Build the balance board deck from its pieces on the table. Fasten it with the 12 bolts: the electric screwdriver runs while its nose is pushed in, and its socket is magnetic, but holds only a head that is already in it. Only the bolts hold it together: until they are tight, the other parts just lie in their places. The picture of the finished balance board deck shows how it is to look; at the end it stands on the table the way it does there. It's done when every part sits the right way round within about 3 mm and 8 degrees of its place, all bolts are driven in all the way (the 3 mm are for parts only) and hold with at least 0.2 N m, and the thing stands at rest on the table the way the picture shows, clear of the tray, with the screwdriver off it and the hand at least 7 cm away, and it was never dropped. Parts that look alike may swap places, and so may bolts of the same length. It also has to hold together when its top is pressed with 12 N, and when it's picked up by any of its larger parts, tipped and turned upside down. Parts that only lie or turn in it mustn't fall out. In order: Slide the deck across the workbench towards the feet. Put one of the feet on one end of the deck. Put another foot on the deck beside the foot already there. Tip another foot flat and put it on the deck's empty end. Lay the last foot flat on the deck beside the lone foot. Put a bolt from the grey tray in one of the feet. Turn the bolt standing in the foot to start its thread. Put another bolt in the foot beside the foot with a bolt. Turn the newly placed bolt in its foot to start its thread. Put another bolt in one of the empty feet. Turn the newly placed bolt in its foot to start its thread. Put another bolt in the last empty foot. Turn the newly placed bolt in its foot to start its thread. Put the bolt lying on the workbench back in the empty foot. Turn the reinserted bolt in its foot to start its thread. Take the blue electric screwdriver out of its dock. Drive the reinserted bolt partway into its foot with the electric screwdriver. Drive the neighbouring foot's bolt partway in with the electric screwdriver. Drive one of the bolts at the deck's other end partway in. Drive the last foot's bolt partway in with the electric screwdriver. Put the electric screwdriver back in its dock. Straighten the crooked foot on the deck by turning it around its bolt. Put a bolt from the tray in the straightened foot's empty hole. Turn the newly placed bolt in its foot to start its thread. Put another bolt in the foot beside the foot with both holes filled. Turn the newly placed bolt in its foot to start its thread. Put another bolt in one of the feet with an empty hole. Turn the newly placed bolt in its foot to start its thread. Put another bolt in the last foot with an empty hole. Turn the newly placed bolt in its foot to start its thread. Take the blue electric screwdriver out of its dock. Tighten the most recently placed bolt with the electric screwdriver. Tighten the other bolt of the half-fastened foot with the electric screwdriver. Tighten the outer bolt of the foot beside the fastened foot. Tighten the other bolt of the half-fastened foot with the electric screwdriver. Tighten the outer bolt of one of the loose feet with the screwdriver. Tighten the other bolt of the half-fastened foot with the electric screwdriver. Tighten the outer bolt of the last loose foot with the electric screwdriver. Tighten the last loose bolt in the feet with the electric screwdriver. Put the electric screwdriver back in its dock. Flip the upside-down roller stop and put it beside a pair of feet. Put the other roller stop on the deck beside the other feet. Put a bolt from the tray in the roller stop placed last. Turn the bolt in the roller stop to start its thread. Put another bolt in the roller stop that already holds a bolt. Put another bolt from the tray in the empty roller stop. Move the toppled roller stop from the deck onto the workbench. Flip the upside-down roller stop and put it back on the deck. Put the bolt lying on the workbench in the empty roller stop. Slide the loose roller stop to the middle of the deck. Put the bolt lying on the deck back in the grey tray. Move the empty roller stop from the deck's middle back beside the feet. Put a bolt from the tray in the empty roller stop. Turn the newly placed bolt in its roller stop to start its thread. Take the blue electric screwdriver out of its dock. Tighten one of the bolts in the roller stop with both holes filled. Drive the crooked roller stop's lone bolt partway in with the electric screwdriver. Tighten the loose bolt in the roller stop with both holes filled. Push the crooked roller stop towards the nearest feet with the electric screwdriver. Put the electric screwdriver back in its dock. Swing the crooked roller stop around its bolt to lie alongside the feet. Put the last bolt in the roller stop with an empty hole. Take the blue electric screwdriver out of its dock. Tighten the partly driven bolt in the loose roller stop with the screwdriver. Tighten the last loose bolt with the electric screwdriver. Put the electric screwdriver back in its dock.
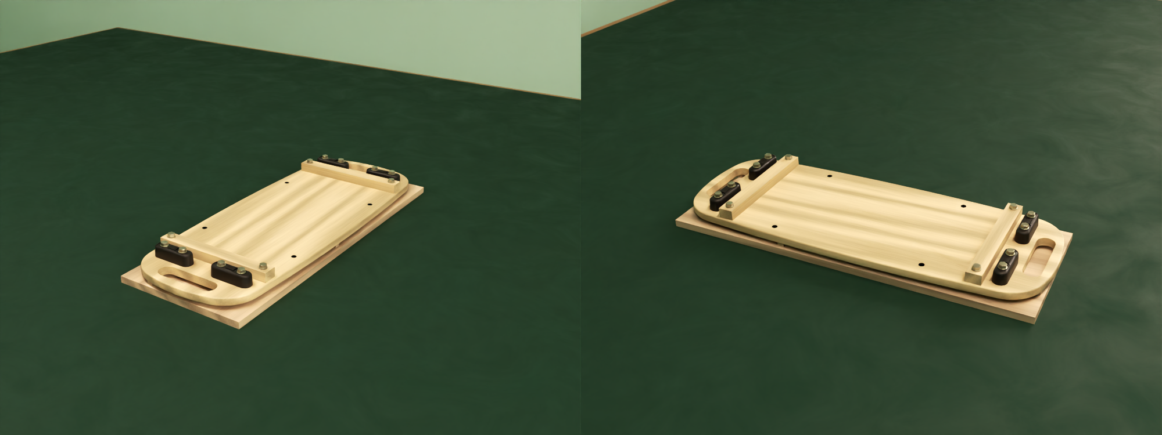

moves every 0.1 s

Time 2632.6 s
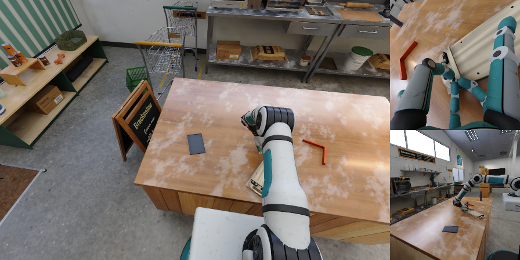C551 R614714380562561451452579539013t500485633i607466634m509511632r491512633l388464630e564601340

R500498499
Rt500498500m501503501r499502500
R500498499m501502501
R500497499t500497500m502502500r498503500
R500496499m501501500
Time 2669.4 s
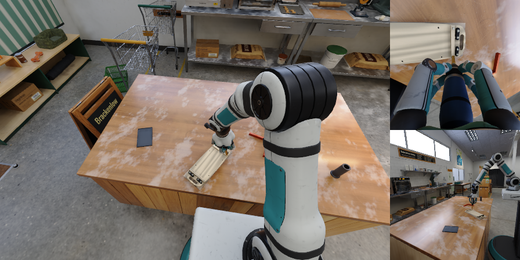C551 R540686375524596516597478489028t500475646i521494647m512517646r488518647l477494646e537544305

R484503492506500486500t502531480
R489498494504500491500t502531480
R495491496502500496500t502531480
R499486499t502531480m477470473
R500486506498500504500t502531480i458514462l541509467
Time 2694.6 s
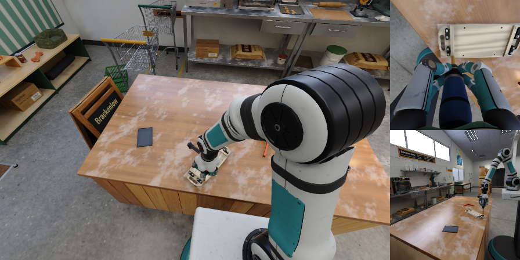C551 R513684339500600506600500490028t500475646i521494646m512516647r488517647l477494646e536535287

R500501499t503531479
R501502499t503531479
R501503499t503531479
R501503499t503531479
R501503499t503531479
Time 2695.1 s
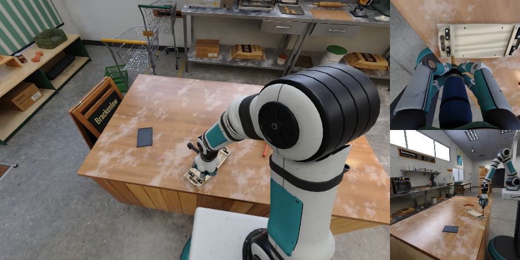C551 R513685339500600506600500490028t500475646i520494646m512516647r488518647l477494646e535535288

R501503499t503531480i459513464m477471473
Rt504531480m475472473r520463466l541505469
Rt504531480i459515464
Rt504531480
R501502499t504531479i459516463m474473473l541504469
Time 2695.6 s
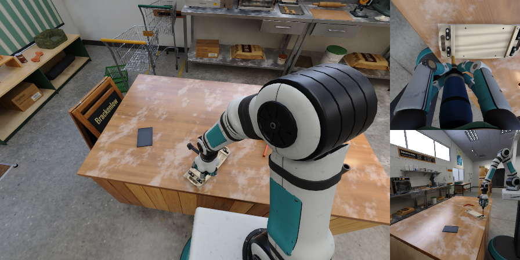C551 R513686339500600506600500491028t500476646i521492646m514515647r490518646l477496646e535535288

Rt504531480
R502502498t504531479i457514460m477471473l540507469
Rt504531479
R502502499t504531479i457513461
Rt504531479i458512462l541508469
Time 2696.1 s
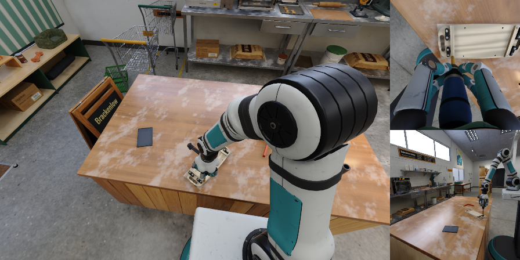C551 R513686339500600506600501490028t500475646i520495646m511517646r487517647l476493646e535536289

Rt504531479
R501502500t504531479m479470473l541509469
Rt504531479
R500502499t504531479
Rt504531480r524465466
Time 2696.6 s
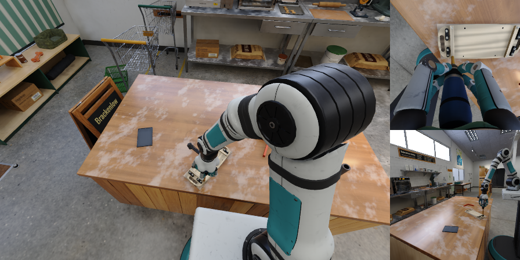C551 R513686339500600506600500490028t500476646i520495646m511517646r487517647l476493646e535536289

R500502498t503531479
Rt503531479
R501503498t503531479i458512463l540509469
Rt503531479
Rt503531479
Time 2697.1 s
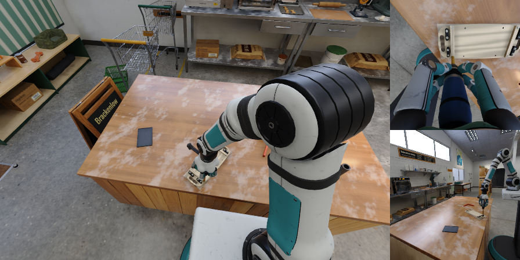C551 R513686339500600506600500490028t500476646i520495646m511517646r487517647l476493646e535536289

R502502499t503531479
Rt503531479
Rt503531479
Rt503531479
Rt503531479i458511463
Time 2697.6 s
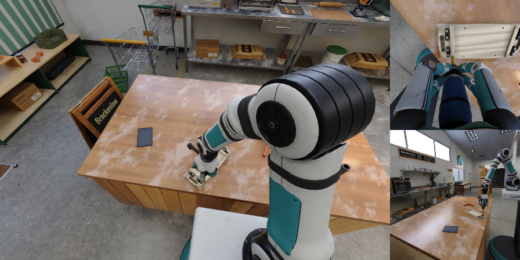C551 R513686339500600506600500490028t500476646i520495646m511517646r487517647l476493646e535536289

Rt503531479m479470473l540510469
Rt503531479
Rt503531479
Rt503531479i459512464
Rt503531479l540509469
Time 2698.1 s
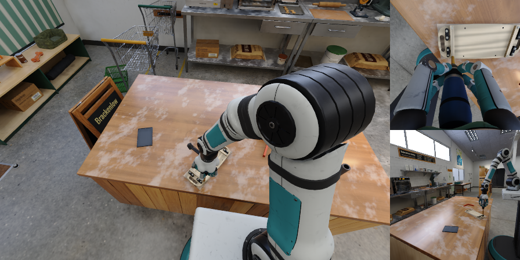C551 R513686339500600506600500490028t500476646i520494646m511516646r487517646l476494646e535536289

Rt503531479
Rt503531479
Rt503531479
Rt503531479
Rt503531479
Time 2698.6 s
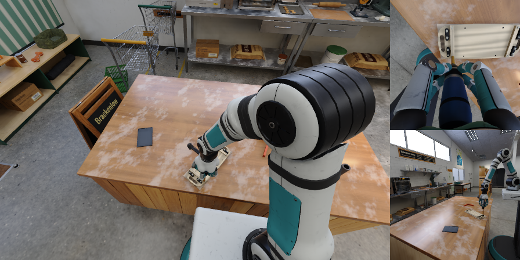C551 R513686339500600506600500490028t500476646i520494646m511516646r487517646l476493646e535536289

Rt503531479
R501501499t503531479
R501498499499500500500t503531479
R503497504495500502500t503531479r524465466
R505500512488500504500t503531479i459511464
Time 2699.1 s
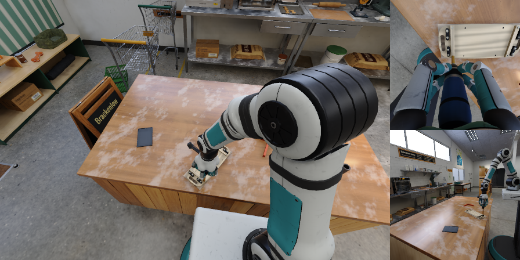C551 R513685340500600505600500490028t500476646i520494646m511516646r487517647l476494646e536536289

R507502518483500505500t503531479
R507503520482500506500t503531479m479470473
R508504520482500506500t503531479
R508506520482500506500t503531479
R507504516485500505500t503531479
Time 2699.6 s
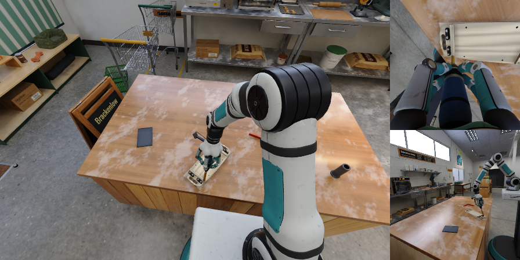C551 R516687350489595471599508489028t500476646i520494646m511516647r487517647l476494646e538546308

R505499510490500503500t503531479
R502492504495500501500t503531479
R501485501t503531479
R501485500t503531479
Rt503531479
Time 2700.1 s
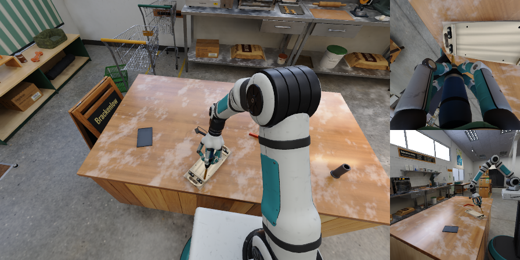C551 R517683352487592462599509488028t500475646i520494646m511516647r488517647l476494646e539549311

Rt503531479
Rt503531479
Rt503531479
Rt503531479
Rt503531479
Rt503531479
Rt503531479
Rt503531479
Rt503531479
Rt503531479
Rt503531479
Rt503531479
Rt503531479
Rt503531479
Rt503531479
Rt503531479
Rt503531479
Rt503531479m478470473l541508469
Rt503531479
Rt503531479
Rt503531479
Rt503531479i459512465
Rt503531479
Rt503531479
Rt503531479
Rt503531479i459512464
Rt503531479
Rt503531479
Rt503531479
Rt503531479
Rt503531479
Rt503531479
Rt503531479
Rt503531479
Rt503531479
Rt503531479i459512465
Rt503531479
Rt503531479
Rt503531479i459512464
Rt503531479
Rt503531479
Rt503531479i459512465
Rt503531479
Rt503531479
Rt503531479i459512464
Rt503531479
Rt503531479
Rt503531479i459512465
Rt503531479
Rt503531479
R502497498t503531479i459512464
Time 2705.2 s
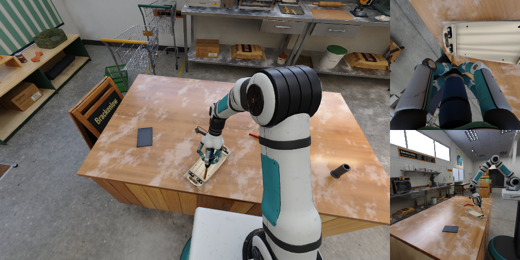C551 R517683352487592462599509488028t500475646i520494646m511516647r487517647l476493646e539549311

R511487493506501498500t503531479
R524476486513503495500t503531479
R531470482517505494500t503531479i459512465
R533470481517505493500t503531479
R533471482517506493500t503531479i459512464m479470473
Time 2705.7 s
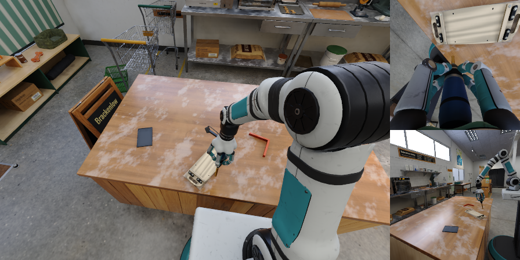C551 R529673347493598484599504483028t500475646i520494646m511516647r487517647l476493646e545535290

R532472483516506494500t503531479
R536476486513506495500t503531479
R542482491509507496500t503531479
R547490496505509498500t503531479
R551495500502510499500t503531479
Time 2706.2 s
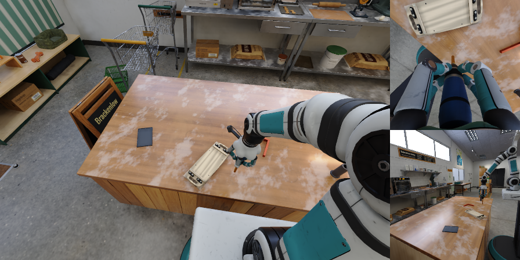C551 R553663342500600506595502469028t500475646i520494646m511516647r487517647l476493646e551528267

R554498502500511499500t503531479
R554499503499511499500t503531479
R553500503499511500500t503531479
R553499502500511500500t503531479
R554499501500511499500t503531479
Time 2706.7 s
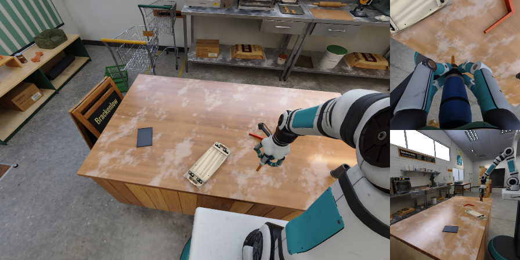C551 R581663343501600505587502450028t500475646i520494646m511516647r487517647l476493646e556529270

R554498501500511499500t503531479
R553498502499511499500t503531479
R553499502499511499500t503531479
R554500503500511499500t503531479
R554499503500511499500t503531479
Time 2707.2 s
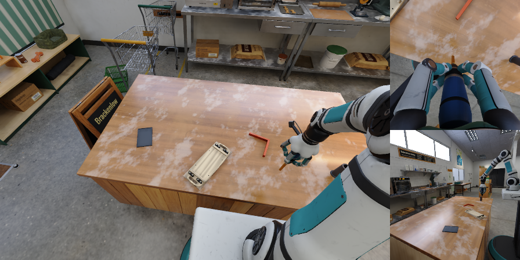C551 R609663344502600504575501434028t500475646i520494646m511516647r487517647l476493646e565532277

R555499504500511500500t503531479
R555500504500511500500t503531479
R554499503500511499500t503531479
R553497502500510499500t503531479
R552497502500510499500t503531479
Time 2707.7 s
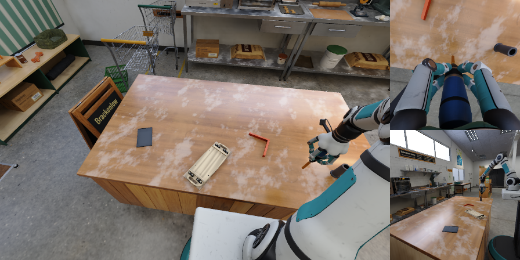C551 R638663346503600504560501420028t500475646i520494646m511516647r487517647l476493646e579538285

R553498502500511499500t503531479
R552498502500511499500t503531479
R552497502500511499500t503531479
R552497503500511499500t503531479
R552498504501511499500t503531479
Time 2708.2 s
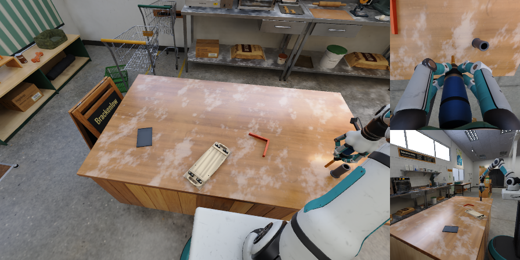C551 R667663348504600502542501409028t500475646i520494646m511516647r487517647l476493646e594548290

R552499503501510499500t503531479
R551498502500510499500t503531479
R546498502500510499500t503531479i459512465
R541497502501509499500t503531479
R530497501501506499500t503531479
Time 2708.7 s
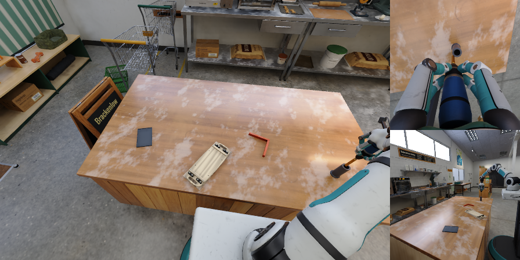C551 R692663349505600502526501403028t500475646i520494646m511516647r487517647l476493646e609563294

R518498501500504499500t503531479i459512464
R507498500t503531479
Rt503531479
R499497499t503531479i459512465
Rt503531479
Rt503531479
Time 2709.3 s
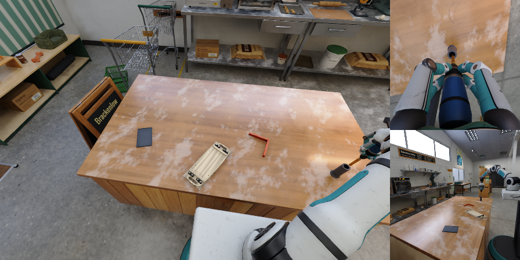C551 R696663350505600502523501403028t500475646i520494646m511516647r487517647l476493646e612567295

Rt503531479i459512464
Rt503531479
Rt503531479
Rt503531479i459512465
Rt503531479
Rt503531479
Rt503531479
Rt503531479
Rt503531479
Rt503531479
R499499499t503531479
R498504501t503531479
R497511502t503531479
R497516502t503531479
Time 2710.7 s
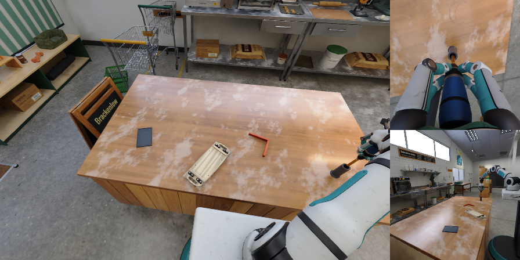C551 R695667350505600502523501403028t500475646i520494646m511516647r487517647l476493646e612569296

R498518500t503531479
R498519499t503531479
R499521499t503531479
R499522499t503531479
R499521498t503531479
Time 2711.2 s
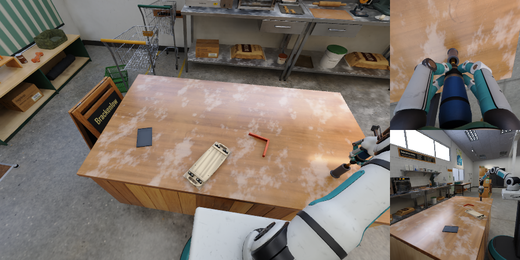C551 R695679351505600502523501403028t500475646i520494646m511516647r487517647l476493646e614574298

R499519498t503531479
R499515498t503531479
R499510498t503531479
R498505499t503531479
R499501499t503531479
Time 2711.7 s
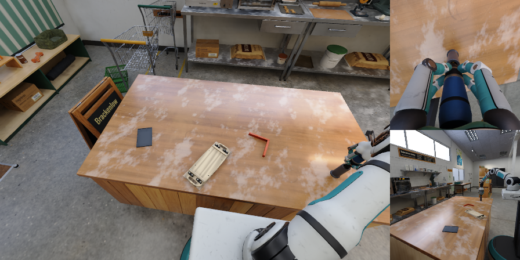C551 R695687350505600502523501403028t500475646i520494646m511516647r487517647l476493646e616577299

Rt503531479
Rt503531479
Rt503531479
Rt503531479
Rt503531479
R499496500500501500500t503531479
R499496501t503531479
Rt503531479
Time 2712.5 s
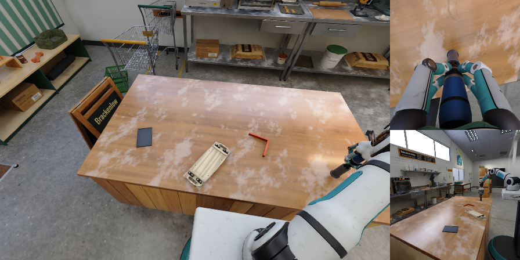C551 R695687350505600502522500403028t500475646i520494646m511516647r487517647l476493646e616578299

Rt503531479
Rt503531479
Rt503531479
Rt503531479
R499498499t503531479
R499500499t503531479
R499502499t503531479
R499504499500500499500t503531479
R499504499t503531479
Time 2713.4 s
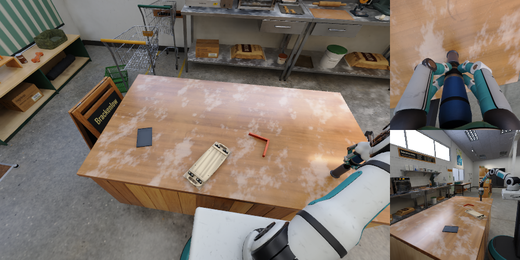C551 R695688350506600502522500403028t500475646i520494646m511516647r487517647l476493646e616578299

R498504499t503531479i459511465
R499503499t503531479i458511464
Rt503531479
Rt503531479
Rt503531479i459511464
Rt503531479l541509468
Rt503531479
Rt503531479
Rt503531479
R500499500t502522488i470508479m485479484r517474480l530506482
Rt500505498i492502497m496495497r504493497l508502497
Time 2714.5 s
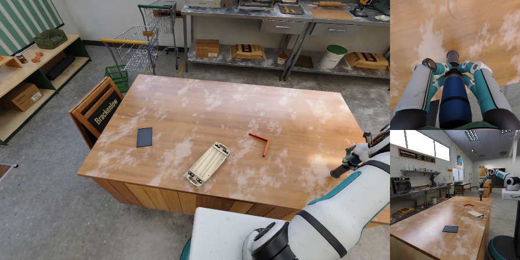C551 R695690350506600501522500403028t500475646i520494646m511516647r487518647l476494646e617579299

Rt500499500i500500501m501500500r500500501l500500501
Ri501500500m501500500r500500499l500499500
Rt500500499m500500499r500500499l500500499
Rt500500499i500500499m500500499
Rt500497499i503499499m502502499r499502499l498499499
Rt500492500i510496499m507508500r495507499l494496500
